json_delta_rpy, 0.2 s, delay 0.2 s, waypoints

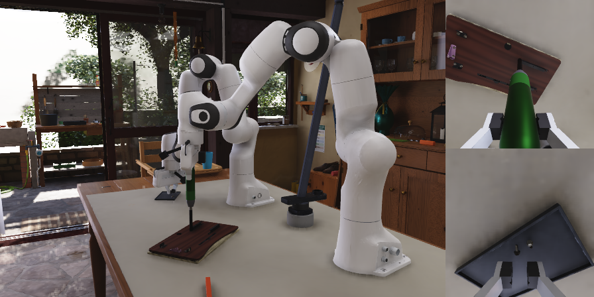R 317 -604 31, 1 0 -100, 93 38 1, 15. L 413 -77 217, 3 -1 -100, -49 -87 -1, 33. Camera 863 1145 487, -42 -90 -14, -90 43 -1

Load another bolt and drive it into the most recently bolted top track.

{"right": {"position": {"x": -0.4, "y": 0.0, "z": 0.2}, "rotation": {"roll": 0.1, "pitch": 0.5, "yaw": 0.2}}, "left": {"position": {"x": -0.5, "y": 0.9, "z": 1.0}, "rotation": {"roll": -0.2, "pitch": 0.3, "yaw": -0.5}, "grip": 0.00}}
